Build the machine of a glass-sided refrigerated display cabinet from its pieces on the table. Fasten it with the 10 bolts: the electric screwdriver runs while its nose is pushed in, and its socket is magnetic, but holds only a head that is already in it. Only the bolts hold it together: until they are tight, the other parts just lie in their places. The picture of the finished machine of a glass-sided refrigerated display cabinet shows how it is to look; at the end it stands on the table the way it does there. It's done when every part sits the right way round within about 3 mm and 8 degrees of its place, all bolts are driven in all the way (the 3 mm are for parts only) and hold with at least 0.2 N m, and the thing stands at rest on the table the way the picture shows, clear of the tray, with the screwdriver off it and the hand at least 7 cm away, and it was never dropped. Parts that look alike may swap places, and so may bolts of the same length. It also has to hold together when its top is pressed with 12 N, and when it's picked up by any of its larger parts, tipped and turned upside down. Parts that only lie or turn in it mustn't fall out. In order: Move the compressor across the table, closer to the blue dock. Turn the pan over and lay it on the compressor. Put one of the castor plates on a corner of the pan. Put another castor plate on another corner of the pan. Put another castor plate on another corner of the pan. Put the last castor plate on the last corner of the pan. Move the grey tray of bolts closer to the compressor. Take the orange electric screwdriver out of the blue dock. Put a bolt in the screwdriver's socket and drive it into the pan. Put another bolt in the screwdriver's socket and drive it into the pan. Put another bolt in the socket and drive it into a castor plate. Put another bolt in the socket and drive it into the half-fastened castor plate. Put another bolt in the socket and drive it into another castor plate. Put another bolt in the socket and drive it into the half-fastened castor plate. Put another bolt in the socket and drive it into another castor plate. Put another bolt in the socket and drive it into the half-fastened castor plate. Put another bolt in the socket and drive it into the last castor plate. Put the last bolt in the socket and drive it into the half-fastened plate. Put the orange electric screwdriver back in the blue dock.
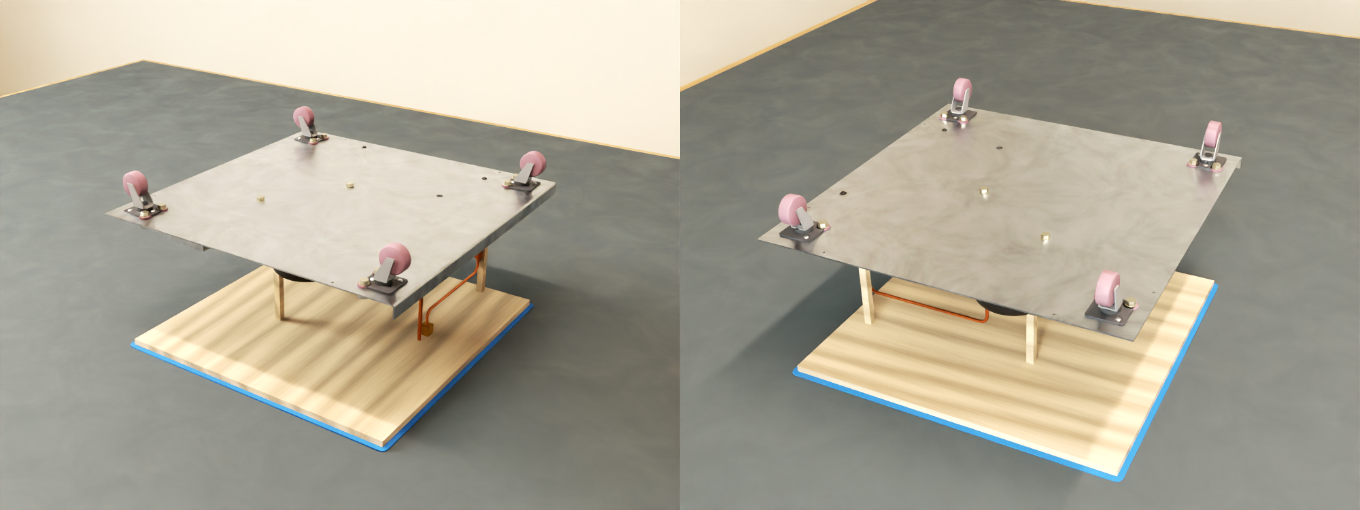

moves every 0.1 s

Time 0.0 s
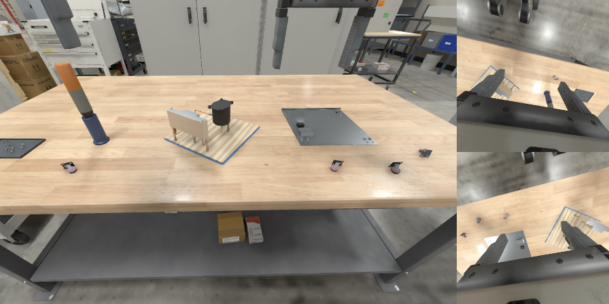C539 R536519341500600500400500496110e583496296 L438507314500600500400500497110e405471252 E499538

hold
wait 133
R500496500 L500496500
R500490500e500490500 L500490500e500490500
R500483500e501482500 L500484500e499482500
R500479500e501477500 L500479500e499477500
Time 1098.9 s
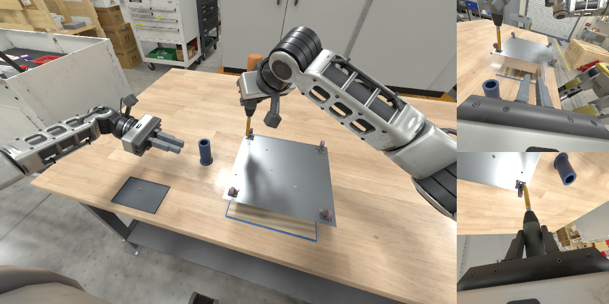C546 R514562365480574565404499472034e577547287 L468583341594525477476500403013e390558288 E516546

R500502499
R500502499e502498499
R500499500
hold
hold
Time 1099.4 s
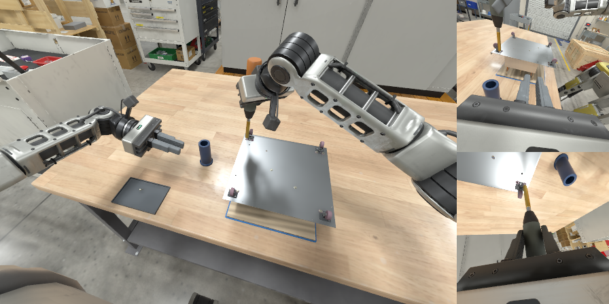C546 R513564365480574565404499471034e577547287 L468584341594525477476500403013e390558288 E516546

hold
R500498499
hold
hold
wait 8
R501500499
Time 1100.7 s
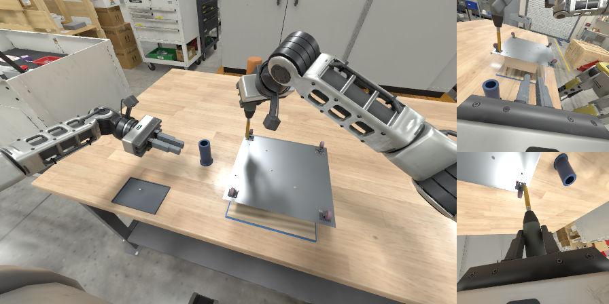C546 R513564364480574565404499471034e578547287 L468584341594525477476500403013e390558288 E516546

hold
R500500500
R499500500
R499500499
hold
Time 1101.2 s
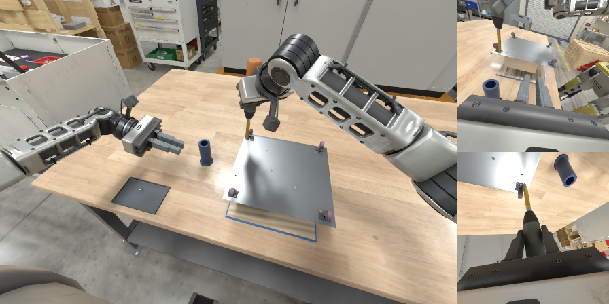C546 R513564364480573565404499472034e578548286 L468584341594525477476500403013e390558288 E516546

R500500498
R501500499
hold
R501500500
R501500501
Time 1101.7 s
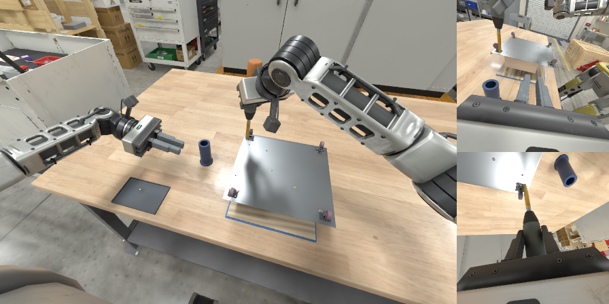C546 R514565364480573565404499471034e578548286 L468584341594525477476500403013e390558288 E516546

hold
R500500501
R499500500
hold
hold
R500499499
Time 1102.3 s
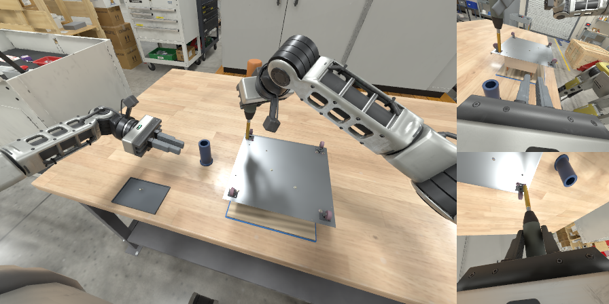C546 R514565365480574565404499472034e578548286 L468584341594525477476500403013e390558288 E516546

hold
hold
hold
hold
Re481528497
hold
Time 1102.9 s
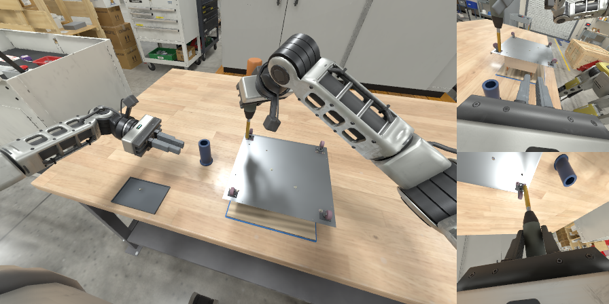C546 R514564364480573565404499471034e575552286 L468584341594525477476500403013e390558288 E516546

hold
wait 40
R500500500
R500501500
R500502500
R500503499
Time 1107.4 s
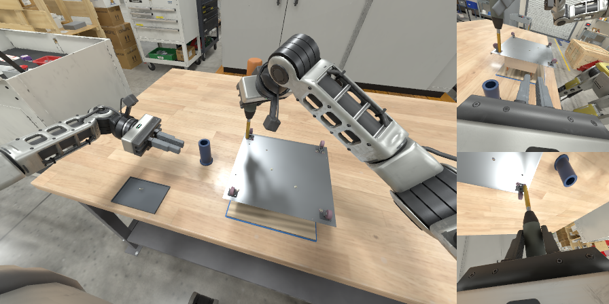C546 R514564365480573565404499471034e573555286 L468583341594525477476500403013e390558288 E516546

R500504499
R500505500
R500505500
hold
hold
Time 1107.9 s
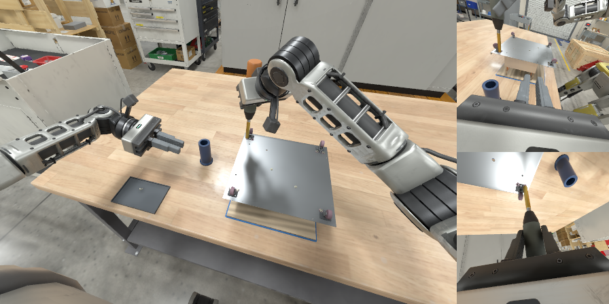C546 R514565364480573566404499471034e573555285 L468583341594525477476500403013e390558288 E516546

hold
R500505500
hold
hold
hold
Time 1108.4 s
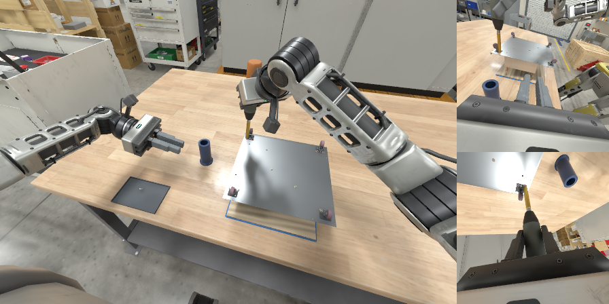C546 R514565364480573566404500471034e573555285 L468583341594525477476500403013e390558288 E516546

hold
R500505500499500500500
hold
hold
hold
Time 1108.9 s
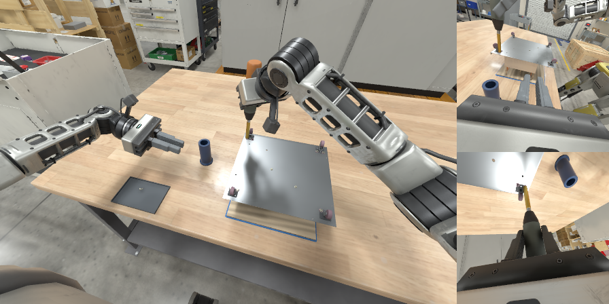C546 R514565364480573566404500471034e573555285 L468583341594525477476500403013e390558288 E516546

hold
hold
hold
R500505500
hold
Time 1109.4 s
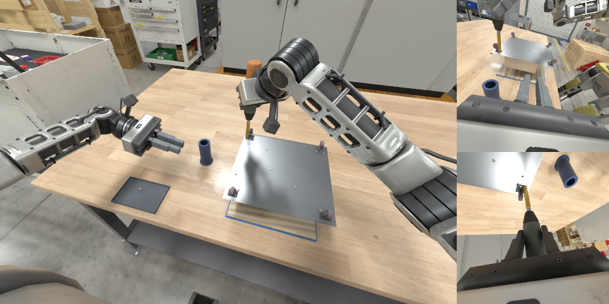C546 R514565364480573566404500471034e573555285 L468583341594525477476500403013e390558288 E516546

hold
R501505500
hold
hold
hold
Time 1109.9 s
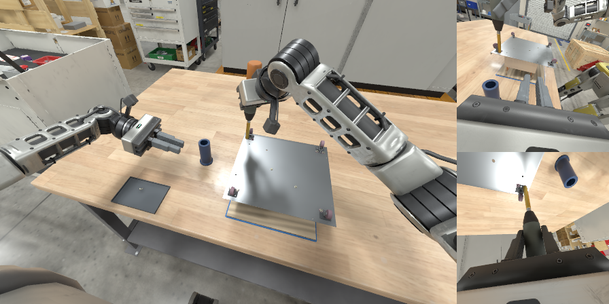C546 R514565364480573566404499471034e574556285 L468583341594525477476500403013e390558288 E516546

hold
R500505500
hold
hold
hold
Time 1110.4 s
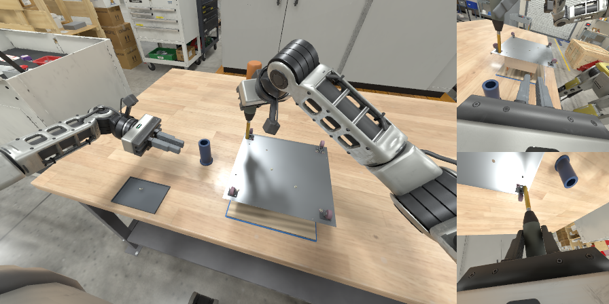C546 R514565364480573566404500471034e573556285 L468583341594525477476500403013e390558288 E516546

hold
hold
hold
R500505500
R500505500
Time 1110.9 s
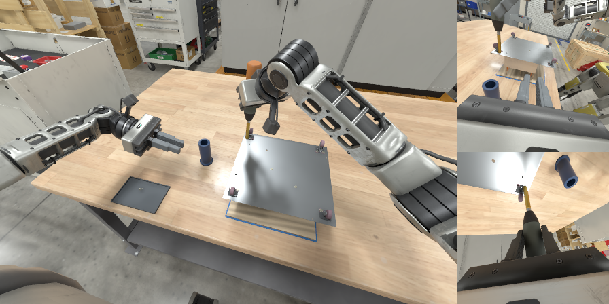C546 R514566364480573566404500471034e573556285 L468583341594525477476500403013e390558288 E516546

hold
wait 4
R500502500
R500499500
R500495500
R500492500
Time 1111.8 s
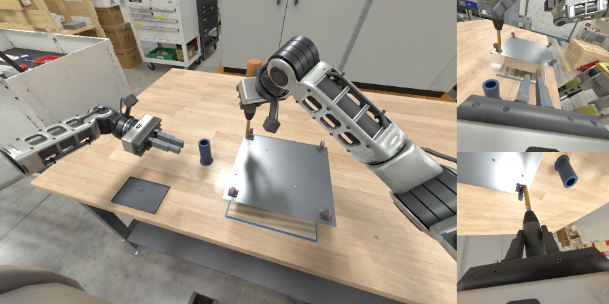C546 R514565364480573565404499471034e573555285 L468583341594525477476500403013e390558288 E516546

R500485499
R500477499
R500480499
R500485500
R500490500
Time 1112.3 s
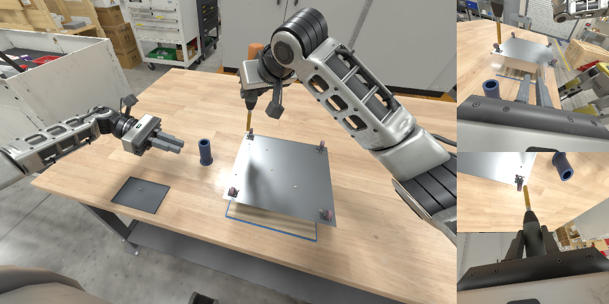C546 R514556364480574565404499471034e572550287 L468583341594525477476500403013e390558288 E516546

hold
hold
hold
R500499499
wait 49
L500499500
L500497502498498500500
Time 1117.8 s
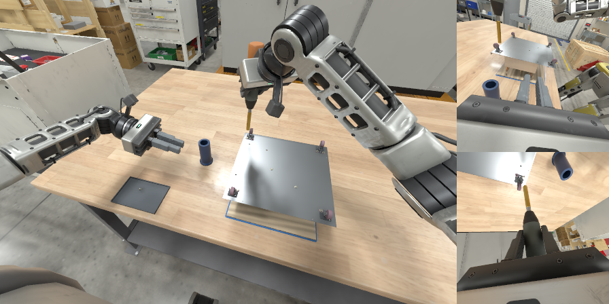C546 R514556364480574565404499471034e572550287 L468583341594525477476499403013e390558288 E516546

L500495504496496500500
L500492507495493499500
L499489511493491499500
L499487513491489499500
L500485514489487498500
